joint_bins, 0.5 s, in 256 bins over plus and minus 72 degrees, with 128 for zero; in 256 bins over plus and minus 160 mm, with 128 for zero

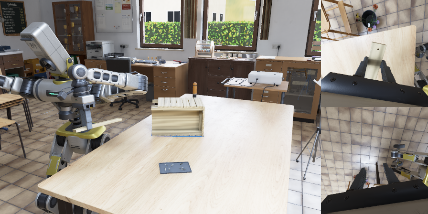R joints 125 50 -102 95 -66 103 126, 431 -251 296, -1 1 -100, -99 -16 1, 50. L joints 128 64 -104 102 -79 107 2, 413 352 284, 9 14 -99, -56 -81 -17, 36. Torso joints 322. Base. Camera 1299 897 662, -92 -26 -29, -27 96 0

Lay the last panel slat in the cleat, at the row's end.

126 123 129 125 128 127 126 115 130 133 128 131 127 131 129 60 128 115 128 133
